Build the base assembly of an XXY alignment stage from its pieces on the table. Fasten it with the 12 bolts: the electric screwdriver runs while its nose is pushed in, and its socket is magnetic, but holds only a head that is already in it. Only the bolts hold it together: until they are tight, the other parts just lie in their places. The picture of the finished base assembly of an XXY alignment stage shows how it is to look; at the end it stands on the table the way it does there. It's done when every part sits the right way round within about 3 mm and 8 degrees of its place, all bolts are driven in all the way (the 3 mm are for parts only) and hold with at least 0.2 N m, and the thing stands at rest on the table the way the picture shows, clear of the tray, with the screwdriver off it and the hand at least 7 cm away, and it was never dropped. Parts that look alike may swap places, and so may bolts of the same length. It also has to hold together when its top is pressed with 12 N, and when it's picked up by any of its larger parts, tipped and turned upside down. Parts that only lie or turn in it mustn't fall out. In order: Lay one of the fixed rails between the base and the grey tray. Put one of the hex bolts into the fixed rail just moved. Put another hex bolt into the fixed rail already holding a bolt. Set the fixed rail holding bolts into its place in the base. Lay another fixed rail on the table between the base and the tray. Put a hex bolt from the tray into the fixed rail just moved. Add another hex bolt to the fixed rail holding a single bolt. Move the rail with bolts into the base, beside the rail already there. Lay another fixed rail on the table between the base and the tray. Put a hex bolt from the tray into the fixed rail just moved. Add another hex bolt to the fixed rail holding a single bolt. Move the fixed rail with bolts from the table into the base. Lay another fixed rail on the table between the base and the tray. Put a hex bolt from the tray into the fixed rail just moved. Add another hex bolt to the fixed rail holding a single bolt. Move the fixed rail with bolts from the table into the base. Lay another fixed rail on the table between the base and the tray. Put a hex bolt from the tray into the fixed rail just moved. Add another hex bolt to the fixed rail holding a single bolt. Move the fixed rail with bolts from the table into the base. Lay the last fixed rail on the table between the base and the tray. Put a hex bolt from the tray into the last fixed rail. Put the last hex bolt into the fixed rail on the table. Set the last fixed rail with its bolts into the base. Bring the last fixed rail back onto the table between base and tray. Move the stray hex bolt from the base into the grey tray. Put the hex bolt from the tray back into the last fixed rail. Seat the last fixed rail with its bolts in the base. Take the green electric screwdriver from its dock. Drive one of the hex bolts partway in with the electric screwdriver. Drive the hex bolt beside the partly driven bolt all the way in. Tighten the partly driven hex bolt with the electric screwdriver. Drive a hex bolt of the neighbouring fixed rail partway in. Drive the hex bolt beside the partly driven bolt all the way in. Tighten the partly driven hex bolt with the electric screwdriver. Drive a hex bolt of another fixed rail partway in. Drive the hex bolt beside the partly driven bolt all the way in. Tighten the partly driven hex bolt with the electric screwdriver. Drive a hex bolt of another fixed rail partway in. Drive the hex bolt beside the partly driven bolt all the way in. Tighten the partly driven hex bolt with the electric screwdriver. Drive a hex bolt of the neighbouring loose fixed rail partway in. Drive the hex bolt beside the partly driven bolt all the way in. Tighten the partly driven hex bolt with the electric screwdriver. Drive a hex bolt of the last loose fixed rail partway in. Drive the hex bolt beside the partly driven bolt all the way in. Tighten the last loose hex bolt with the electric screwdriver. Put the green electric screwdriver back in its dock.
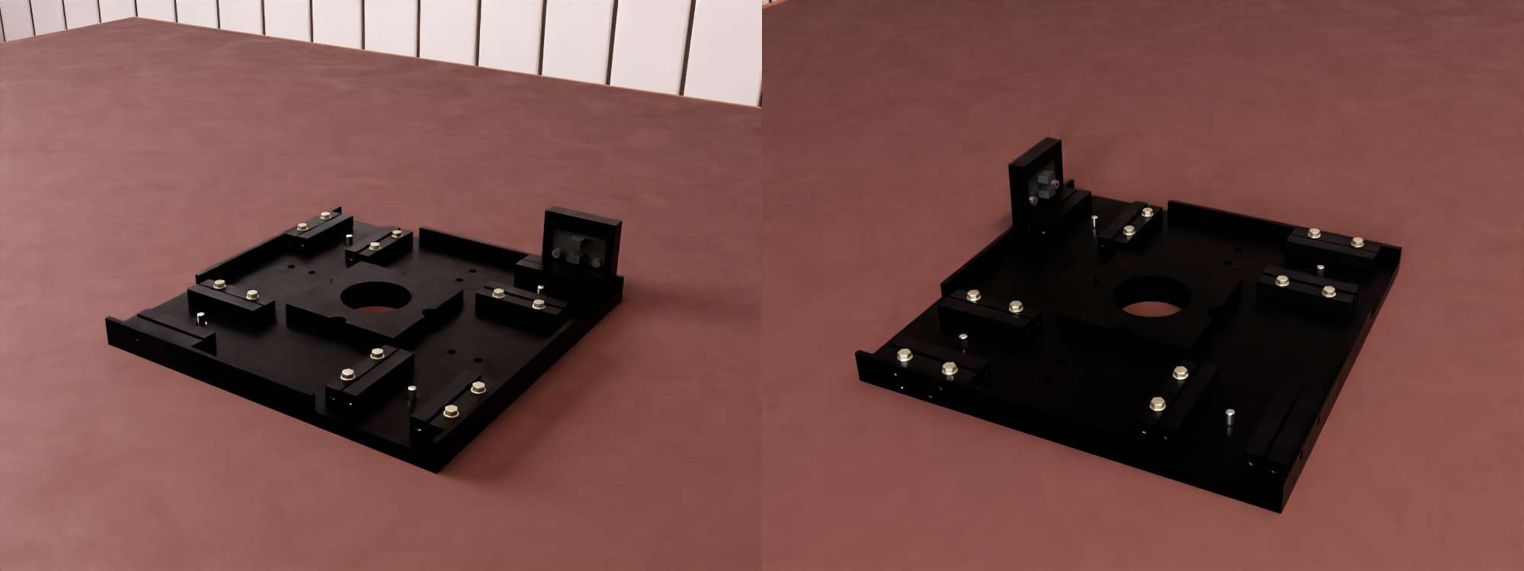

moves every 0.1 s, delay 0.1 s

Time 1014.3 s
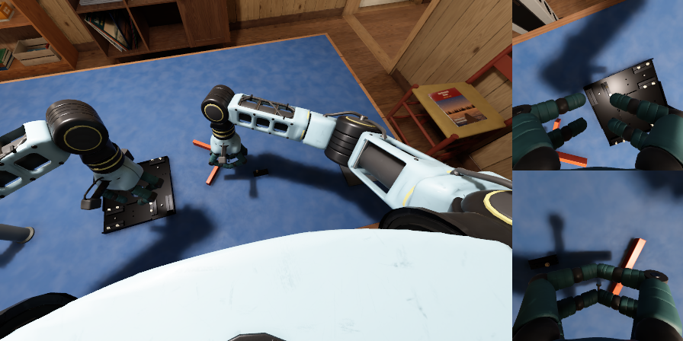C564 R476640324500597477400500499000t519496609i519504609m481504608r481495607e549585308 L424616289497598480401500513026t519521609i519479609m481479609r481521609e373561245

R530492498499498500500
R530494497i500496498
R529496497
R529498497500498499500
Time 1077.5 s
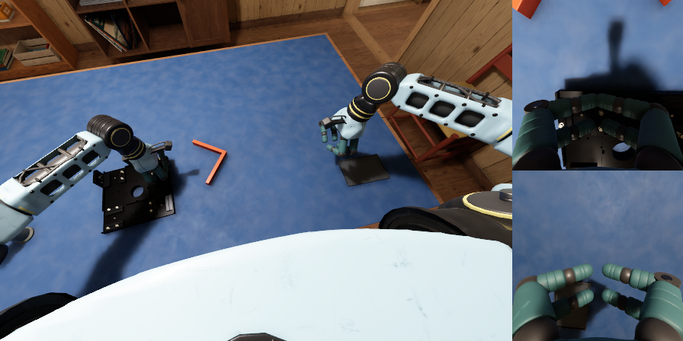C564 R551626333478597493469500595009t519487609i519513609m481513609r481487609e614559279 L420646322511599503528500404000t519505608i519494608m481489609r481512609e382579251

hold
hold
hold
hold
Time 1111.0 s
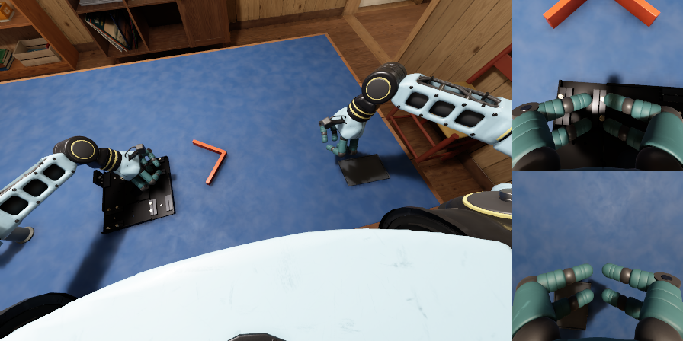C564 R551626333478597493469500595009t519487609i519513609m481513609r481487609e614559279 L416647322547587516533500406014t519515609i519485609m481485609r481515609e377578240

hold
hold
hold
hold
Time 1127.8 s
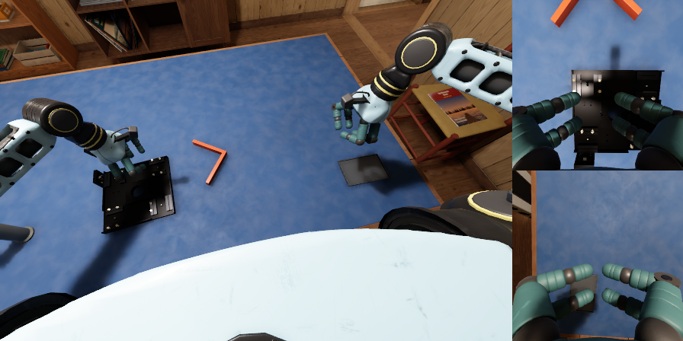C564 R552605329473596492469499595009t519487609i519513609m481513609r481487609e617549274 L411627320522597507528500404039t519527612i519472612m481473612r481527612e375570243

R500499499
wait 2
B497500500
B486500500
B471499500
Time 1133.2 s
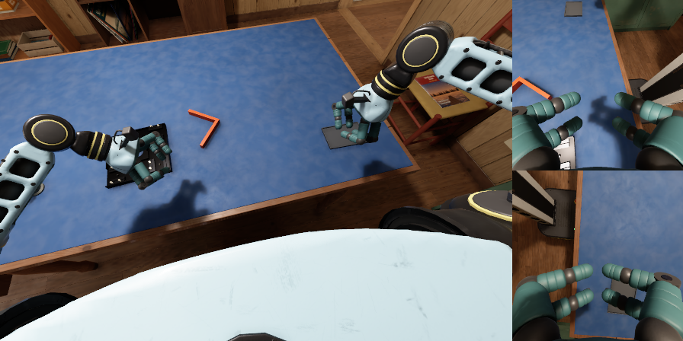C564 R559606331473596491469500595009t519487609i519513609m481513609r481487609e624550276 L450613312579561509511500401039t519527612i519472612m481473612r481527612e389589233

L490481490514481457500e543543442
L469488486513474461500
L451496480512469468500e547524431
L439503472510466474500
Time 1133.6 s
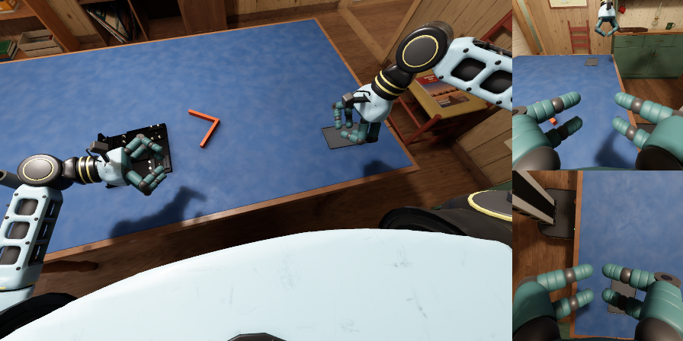C564 R559606331473596491469500595009t519487609i519513609m481513609r481487609e624550276 L444607309592520535535504406039t519527612i519472612m481473612r481527612e402601214

L432509465508465481500e546504434
L432511460505467487500
L437512458503470492500e535489448
L446510461501475496500
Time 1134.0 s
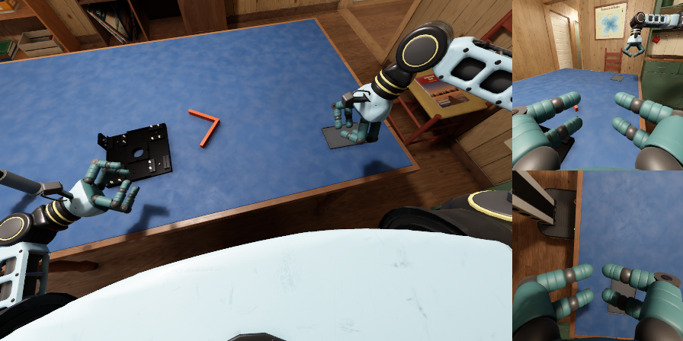C564 R559606331473596492469499595009t519487609i519513609m481513609r481487609e624550277 L424609299575502566566501425039t519527612i519472612m481473612r481527612e415601195

L459508467501481498500e521488469
L473505477500487500500
L486503487
L494501494500497500500
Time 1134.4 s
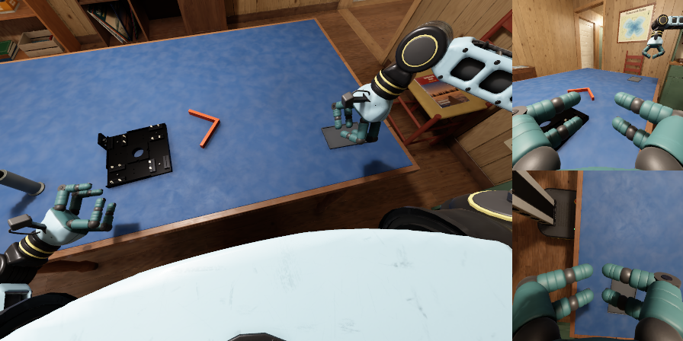C563 R559606331473596492469500595009t519487609i519513609m481513609r481487609e624550277 L413611291563501578578501437039t519527612i519472612m481473612r481527612e421598187

hold
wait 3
Lr500501500
Lt500505506i500495506m500495506r500505506
Lt500517515i500483515m500483515r500517515
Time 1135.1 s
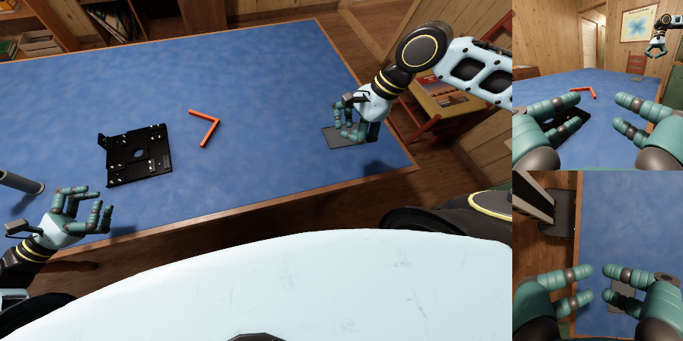C564 R559606331473596492469500595009t519487609i519513609m481513609r481487609e624550277 L412611291562501578578501438041t519528613i519472613m481472613r481528613e421598186

Lt500530518i500470518m500470518r500530518
Lt500532512i500471514m500471514r500530514
Lt500521505r500520507
Lt500510500i500487501m500487501r500513501
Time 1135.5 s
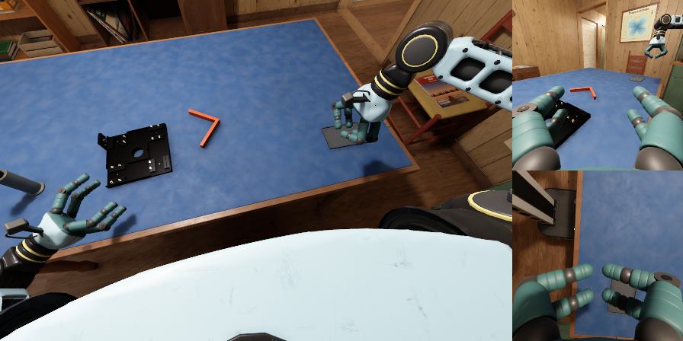C564 R559606331473596492469500595009t519487609i519513609m481513609r481487609e624550277 L412611291562501578578501438106t519563631i519441631m481441631r481559631e421598186

Lt500503500i500493500m500493500r500507500
hold
hold
B500504500
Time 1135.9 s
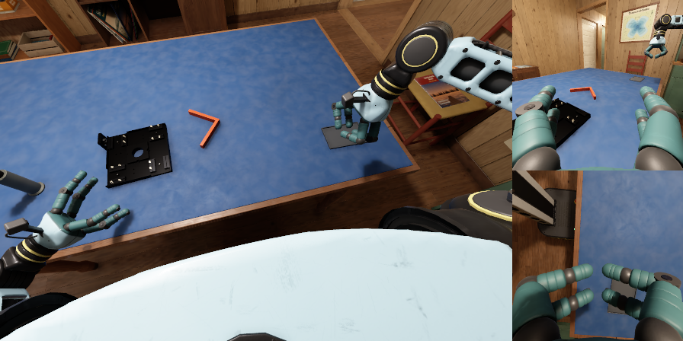C564 R559606331473596492469500595009t519487609i519513609m481513609r481487609e624550277 L412611291562501578578501438112t519566631i519434631m481434631r481566631e421598186

B500512500
B500522500
B500532500
B500541500
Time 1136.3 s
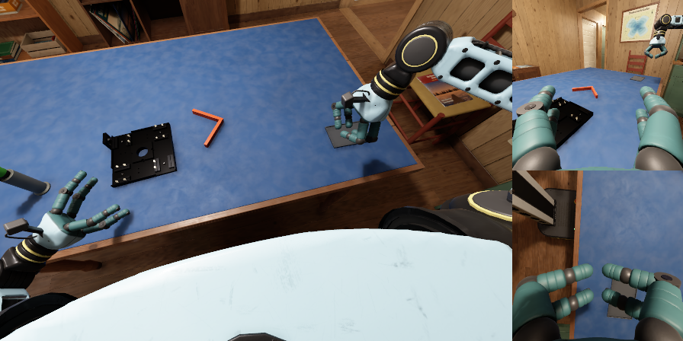C564 R551605329473596491468499595009t519487609i519513609m481513609r481487609e616549276 L405610287561501579579501439112t519566631i519434631m481434631r481566631e414597183

B499549501
B499556501
B499562500
B500566500
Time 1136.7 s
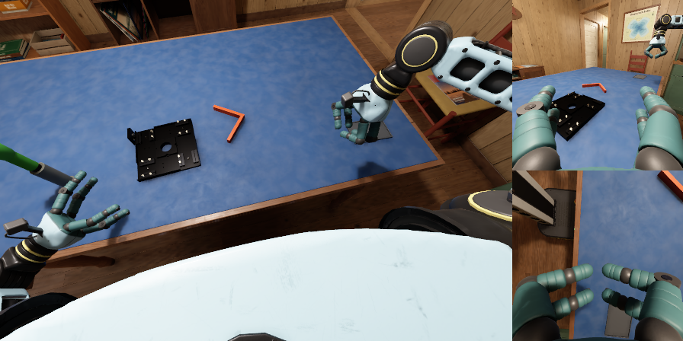C564 R548606326473596491468499595009t519487609i519513609m481513609r481487609e613550272 L401611285562501578578501438112t519566631i519434631m481434631r481566631e410598181

B500569500
B500570501
B499569501
B499567501
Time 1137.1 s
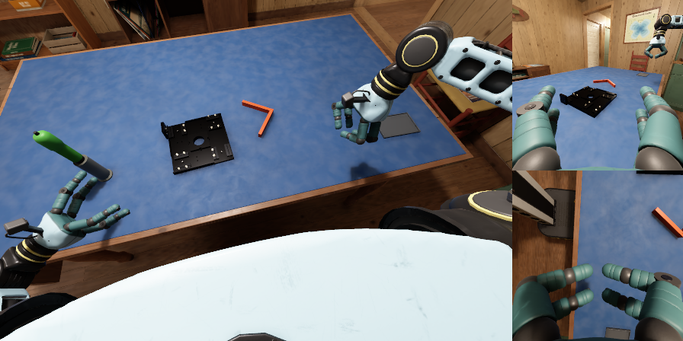C564 R554605329473596491468500595009t519487609i519513609m481513609r481487609e623550276 L407611288562501579579501438112t519566631i519434631m481434631r481566631e420597184

B499564500
B500559500
B500553500
B500545500
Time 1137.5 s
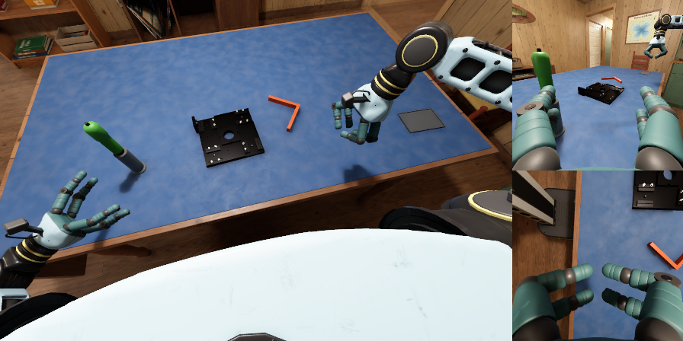C563 R552608328473596492468499595009t519487609i519513609m481513609r481487609e621553275 L406614287562501579579501438112t519566631i519434631m481434631r481566631e418600184

B500536500
B500527500
B500517500
B500508500
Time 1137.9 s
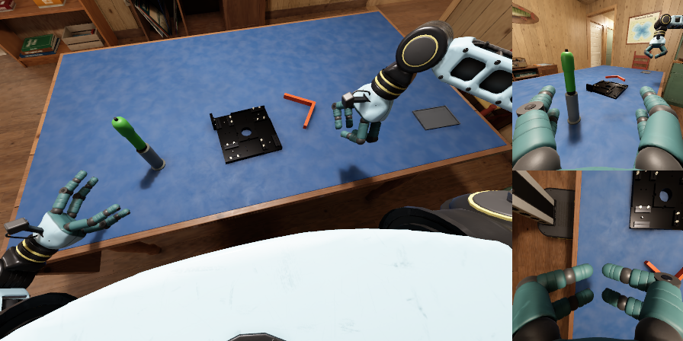C564 R554606329473596491467500594009t519487609i519513609m481513609r481487609e620551276 L408612285560501580580500440112t519566631i519434631m481434631r481566631e419598181

hold
hold
hold
hold
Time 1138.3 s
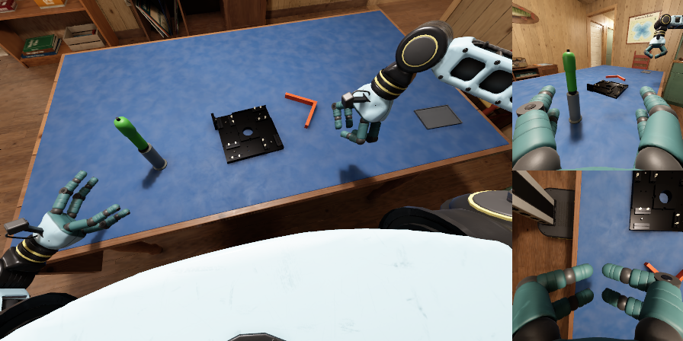C564 R555607329473596491467500594009t519487609i519513609m481513609r481487609e621551276 L409612285560501580580501440112t519566631i519434631m481434631r481566631e420599181

hold
hold
hold
hold
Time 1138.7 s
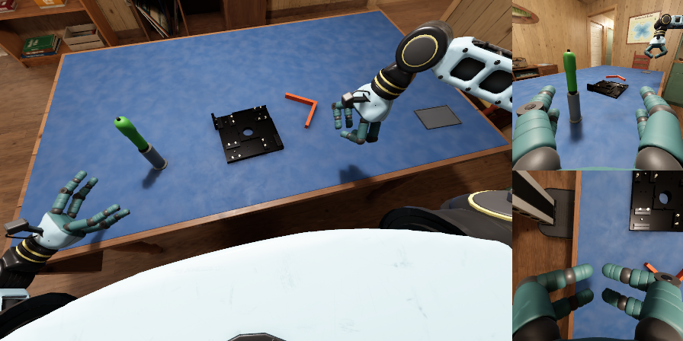C564 R555607329473596491466500594009t519487609i519513609m481513609r481487609e621551276 L409612285560501580580501440112t519566631i519434631m481434631r481566631e420598181

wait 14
L500500500t500490500i500510500m500510500r500490500
L499500503t500487500i500512500m500512500r500488500
L498501508t500488500i500512500m500512500r500489500
L496501516t500496500i500509500m500505500r500491500
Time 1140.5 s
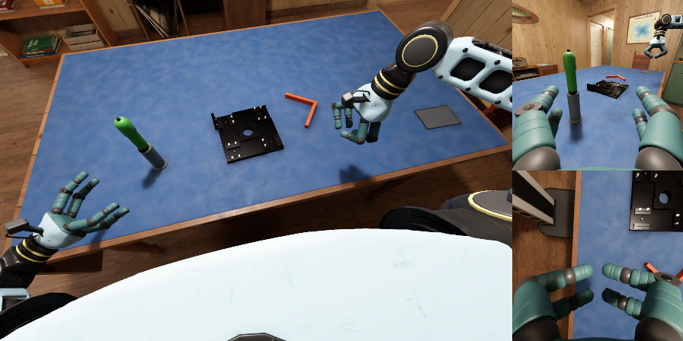C564 R555607329473596491466500594009t519487609i519513609m481513609r481487609e621551276 L409612286560501580580501440101t519558631i519441632m481441631r481559632e420599181

L495501524t500496500i500504500m500504500r500496500
L495502533i500503500m500504500r500496500
L494503540t500494501i500507501m500509501r500493501
L494503543t500485500i500522500m500522500r500479500
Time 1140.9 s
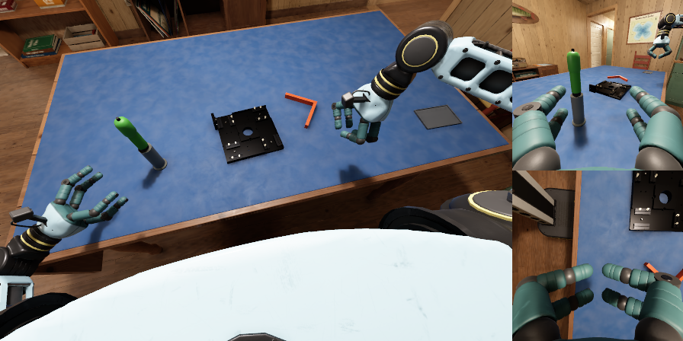C564 R555607329473596491467499594009t519487609i519513609m481513609r481487609e621551276 L407613294561500579579501439086t519551631i519449631m481449631r481551632e415602189

L493503543t500480499i500530498m500530498r500471498
L493503538t500504499i500495499m500495499r500505499
L494502532
L496501523
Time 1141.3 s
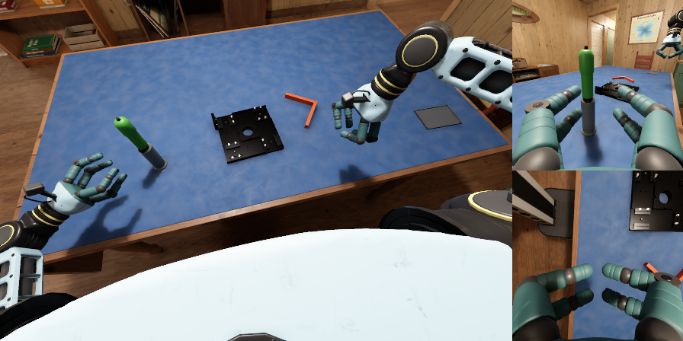C563 R556605332473596491467500594009t519487609i519513609m481513609r481487609e622550279 L406612311562500579579500438060t519541631i519465632m481464632r481536632e411603203

L497500515e491499513
L498500508
L499500503500500501500
hold
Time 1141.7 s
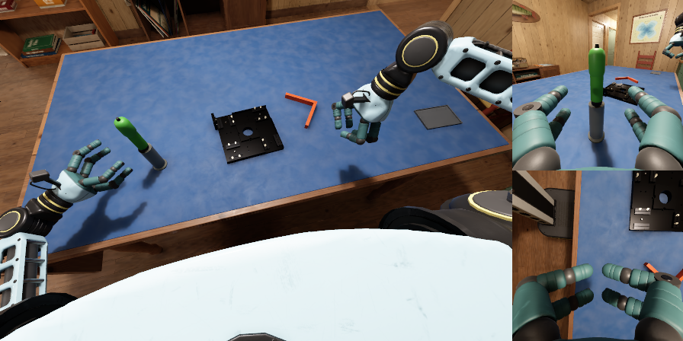C563 R556605332473596491467500594009t519487609i519513609m481513609r481487609e622549279 L405613316561500579579501439083t519550631i519451631m481451631r481550631e408603207

hold
hold
hold
hold
L500499499
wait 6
Lt500495500i500504500m500505500r500496500
L502500502t500487500i500512500m500512500r500489500
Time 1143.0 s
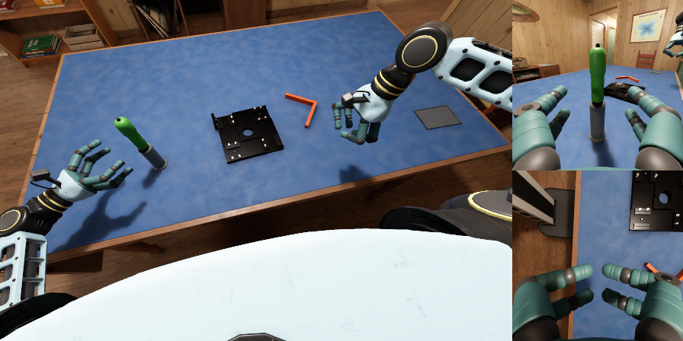C563 R556605332473596491467500594009t519487609i519513609m481513609r481487609e622550279 L405613316561501579579501439083t519549631i519451631m481451631r481550631e408603207

L504500505m500512500r500489500
L508500510t500495500i500510500m500505500r500489500
L512499515t500497500i500505500m500505500r500496500
L517499520i500502500m500503500
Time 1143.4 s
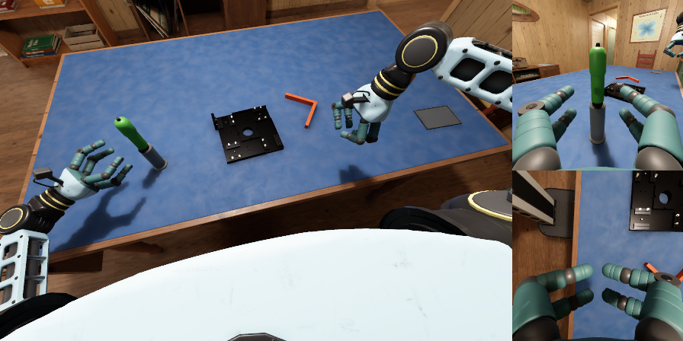C563 R556605332473596491467500594009t519487609i519513609m481513609r481487609e622550279 L407613318561501579579501439060t519538631i519462631m481461631r481539631e408604208

L520499523t500491499i500511499m500512499r500490499
L520499524t500485497i500521496m500521496r500480496
L518498522t500501500i500499500m500499500r500499500
L515498517m500493501
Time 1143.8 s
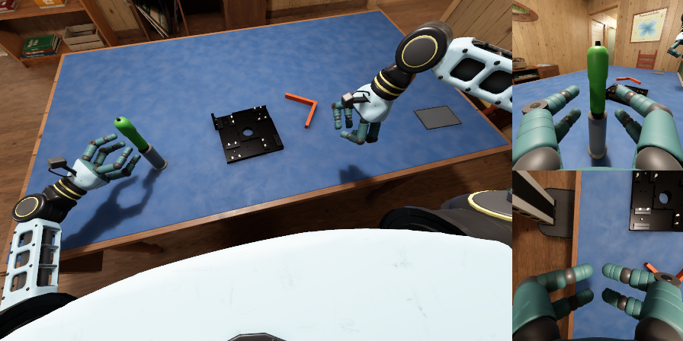C563 R556605332473596491467500594009t519487609i519513609m481513609r481487609e622550279 L412613326561501579579501439037t519527629i519475630m481474630r481527630e409606213

L511499512
L508499508
Li500498500
hold
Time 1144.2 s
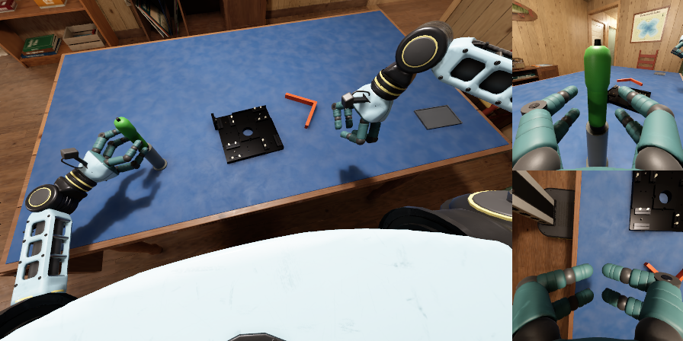C563 R556605332473596491467500594009t519487609i519513609m481513609r481487609e622549279 L416613330561501579579501439056t519536631i519464631m481464631r481535631e409606215

L501500501r500501500
L500500500
hold
hold
hold
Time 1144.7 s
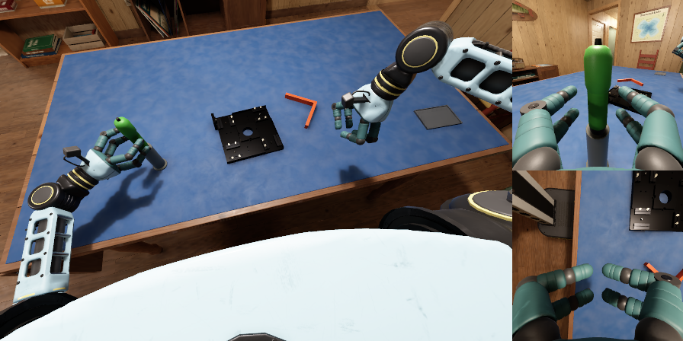C563 R556605332473596491467500594009t519487609i519513609m481513609r481487609e622549279 L416613331561501579579501439056t519536631i519464631m481464631r481536631e409606216

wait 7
Lt500495500i500505500m500505500r500495500
hold
Lt500495500i500505500m500505500r500495500
Lt500495500i500505500m500505500r500495500
Lt500495500i500505500m500505500r500495500
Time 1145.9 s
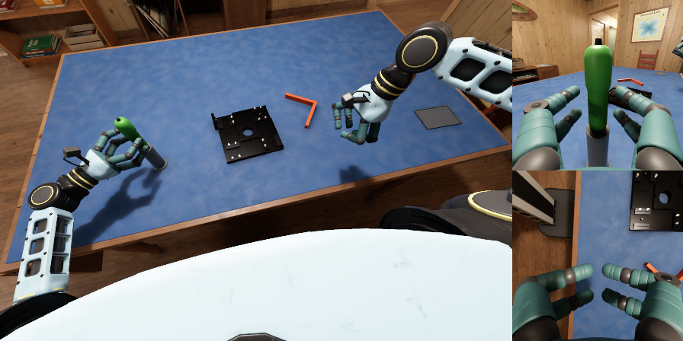C563 R556605332473596491467500594009t519487609i519513609m481513609r481487609e622549279 L416613331561501579579501439045t519530631i519469631m481469631r481531631e409606216

Lt500495500i500505500m500505500r500495500
Lt500495500i500505500m500506500r500495500
Lt500495500i500505500m500506500r500494500
Lt500495500i500505500m500506500r500494500
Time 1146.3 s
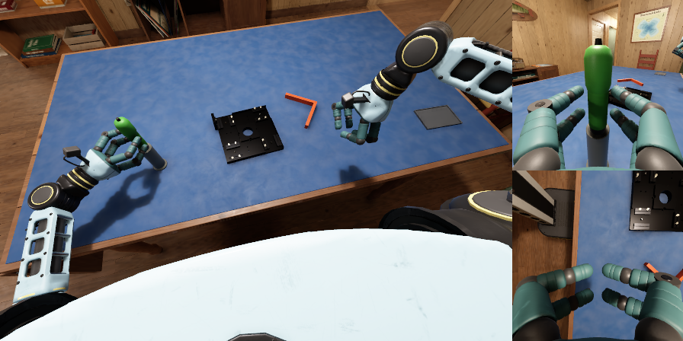C563 R556605332473596491467500594009t519487609i519513609m481513609r481487609e622549279 L416613331561501579579501439033t519524631i519475631m481475631r481525631e409606216

Lt500496500i500505500m500506500r500494500
Lt500496500i500505500m500506500r500494500
Lt500501500i500505500m500501500r500499500
Lt500492497i500513495m500513495r500486495
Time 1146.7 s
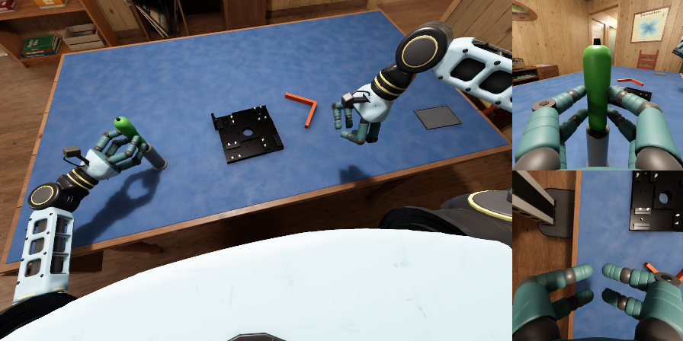C563 R556605332473596491467500594009t519487609i519513609m481513609r481487609e622549279 L416613330561501579579501439027t519521631i519478632m481479632r481522632e409606216

Lt500481492i500529486m500530485r500470485
Lt500471486i500540475m500542474r500457473
Lt500471485i500540474m500542473r500457472
Lt500472486
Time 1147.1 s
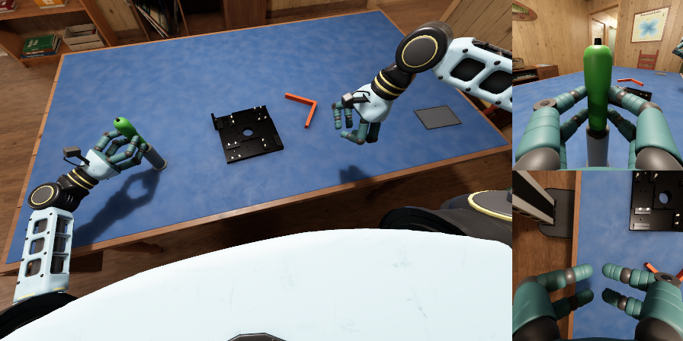C563 R556605332473596491467500594009t519487609i519513609m481513609r481487609e622549279 L416613331561501579579501439023t519519630i519480631m481481631r481519631e409606216

Li500541474r500459473
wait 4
Lr500459474
Lt500474487
L499498499
L499497498
L499494498
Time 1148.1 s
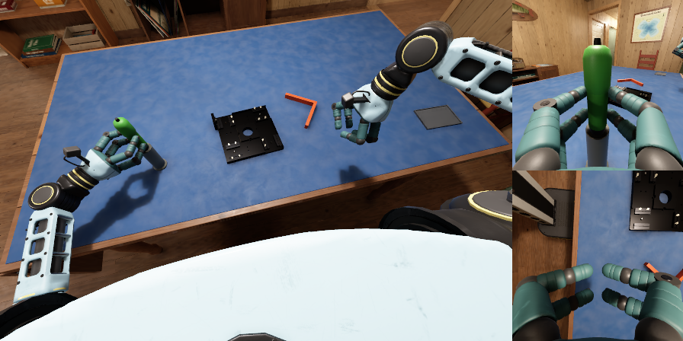C563 R556605332473596491467500594009t519487609i519513609m481513609r481487609e622549279 L416613331561501579579501439022t519519629i519480631m481481631r481519631e409606216

L500490498500500500500
L500483498
L500476499
L500467499
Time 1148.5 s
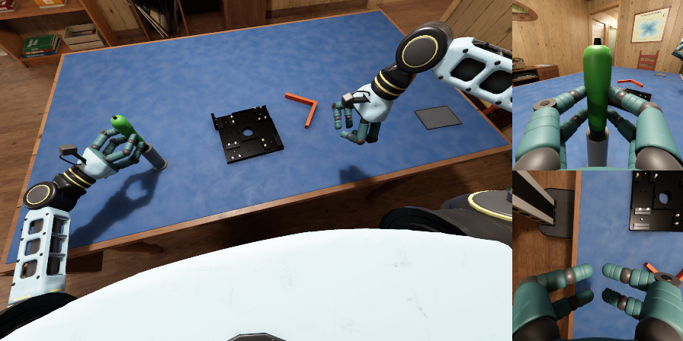C563 R556605332473596491467500594009t519487609i519513609m481513609r481487609e622549279 L416609330561501579579501439022t518519629i519480631m481481631r481519630e408605215

L500459500
L500453499
L501449499e480485497
L499448498
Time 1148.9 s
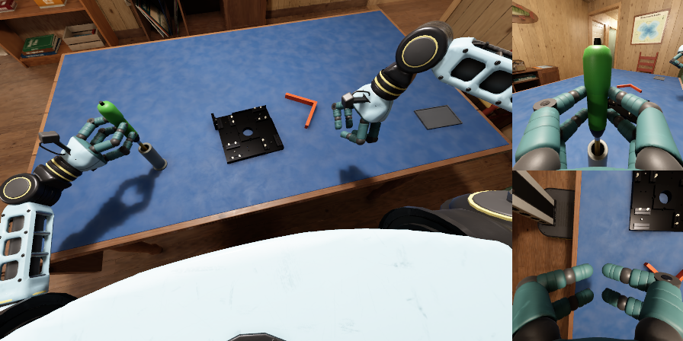C563 R556605332473596491467500594009t519487609i519513609m481513609r481487609e622549279 L416596330561502579579501439022t518519629i519480631m481481631r481519630e403602214

L498450496t500474488i500541473m500542472
L493459490
L488468483
L481481474
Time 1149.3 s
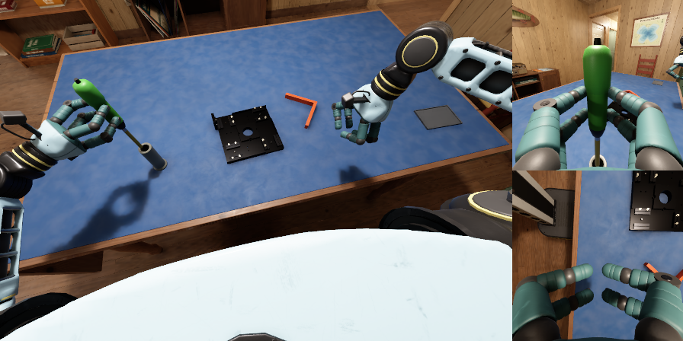C563 R556605332473596491467500594009t519487609i519513609m481513609r481487609e622549279 L414582328561502579579501439022t518519629i519480631m481481631r481519630e398597212

L476491468
L475498466
L476502468
L480503473
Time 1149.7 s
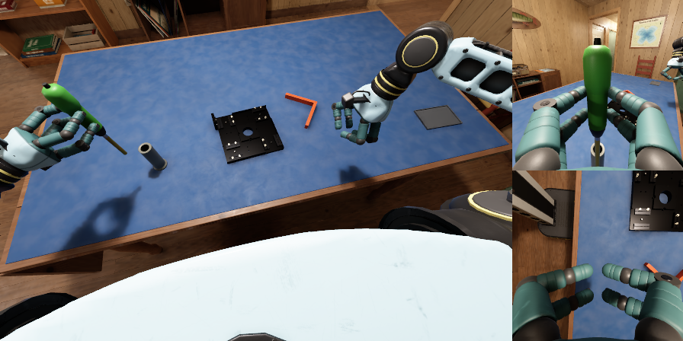C563 R556605332473596491467500594009t519487609i519513609m481513609r481487609e622549279 L407580319561501579579501439022t518519629i519480631m481481631r481519630e400597206

L485503480
L491502487
hold
hold
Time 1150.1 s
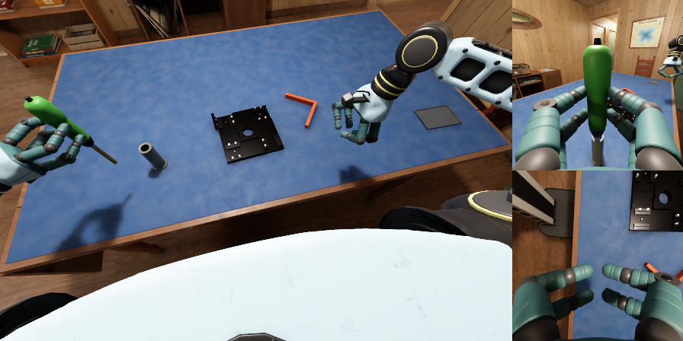C563 R556605332473596491467500594009t519487609i519513609m481513609r481487609e622549279 L403581314561501579579501439022t518519629i519480631m481481631r481519630e402597203

hold
hold
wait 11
B501494500
B502484500
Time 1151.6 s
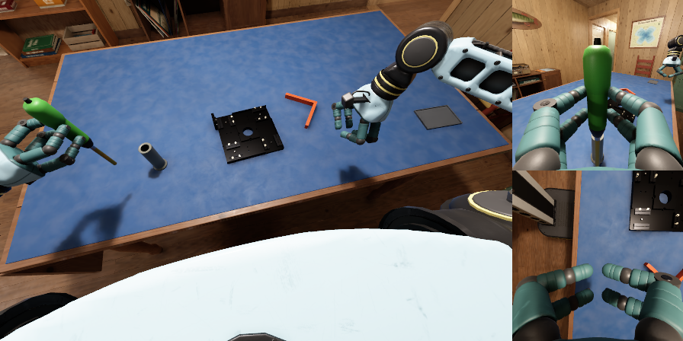C563 R556605332473596491467500594009t519487609i519513609m481513609r481487609e623549279 L403581314561501579579501439022t518519629i519480631m481481631r481519630e403597203

B503473500
L506497500500500500500 B505462500
B507453500
B507445500
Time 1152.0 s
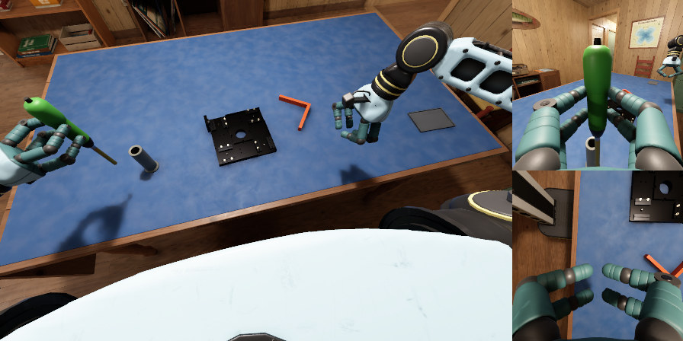C563 R562605334473596491468500595009t519487609i519513609m481513609r481487609e630549282 L408581317562501578578501438022t518519629i519480631m481481631r481519630e409597208

B508439500
B509435500
L501499499 B509434500
B508435500
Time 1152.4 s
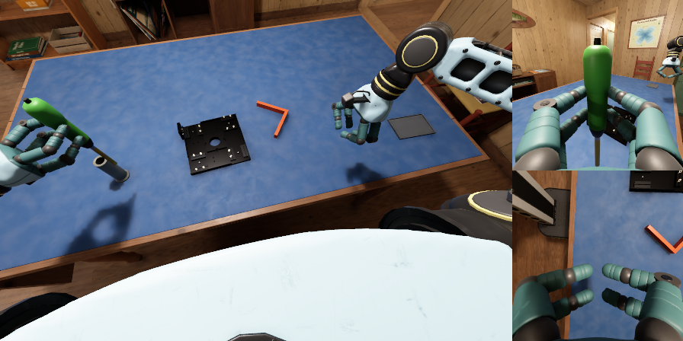C563 R560606333473596491467500595009t519487609i519513609m481513609r481487609e630550281 L407582315561501579579500439022t518519629i519480631m481481631r481519630e409598206

Li500541472 B508437500
B508441500
B507448500
B506457500
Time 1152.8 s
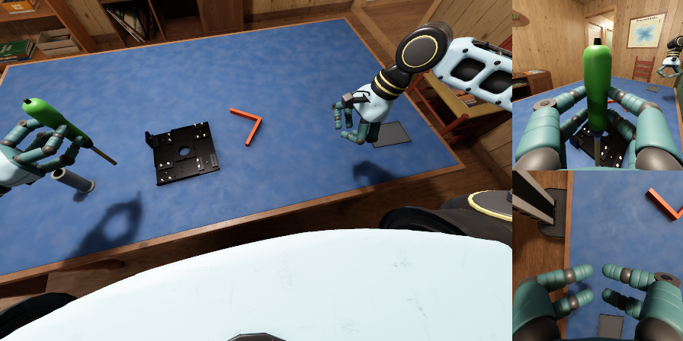C564 R560605331473596491468500595009t519487609i519513609m481513609r481487609e628549278 L407581314562501579579501438022t518519629i519480631m481481631r481519630e407597204

Lt500475489 B504467500
B503477500
B501488500
hold
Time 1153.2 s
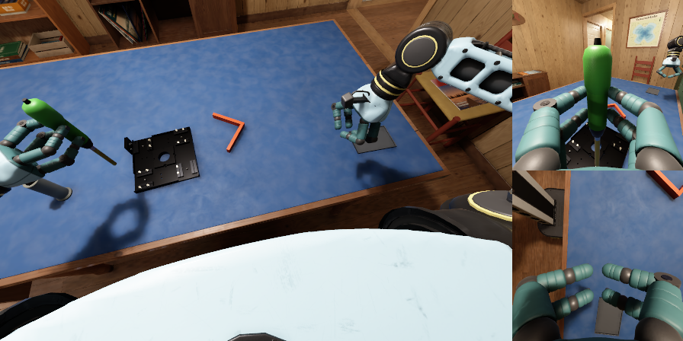C564 R555607328473596491468500595009t519487609i519513609m481513609r481487609e620551274 L402583310562501579579501438022t518519629i519481631m481481631r481519630e400598199

hold
hold
hold
hold
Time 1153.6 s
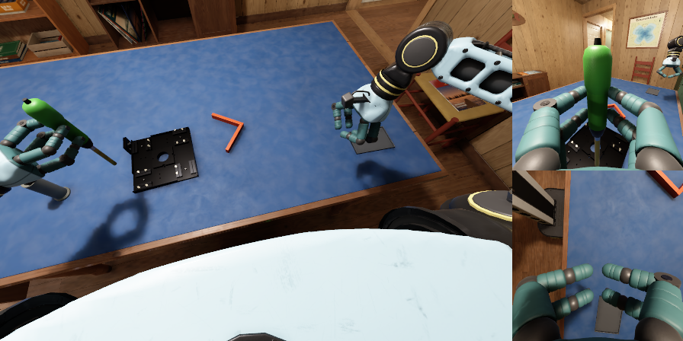C564 R555606328473596491468500595009t519487609i519513609m481513609r481487609e621551274 L401583310562501579579500438022t518519629i519481631m481481631r481519630e400598200

Lm500542471
hold
hold
hold
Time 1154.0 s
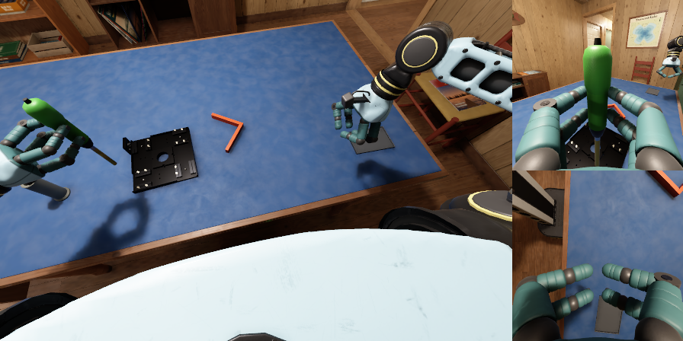C564 R555606328473596491468500595009t519487609i519513609m481513609r481487609e620551274 L401583310562501579579500438022t518519629i519481631m481481631r481519630e400598199

hold
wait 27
Lt500475490
hold
hold
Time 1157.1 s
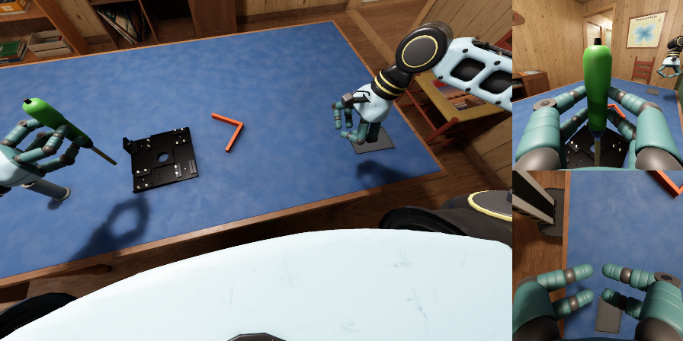C564 R555606328473596491468500595009t519487609i519513609m481513609r481487609e621551274 L401583310562501579579500438022t518519630i519481631m481481631r481519630e400598199

Lt500475489
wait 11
Li500541471
hold
hold
hold
hold
hold
hold
L500500499
L500504500
L500511502
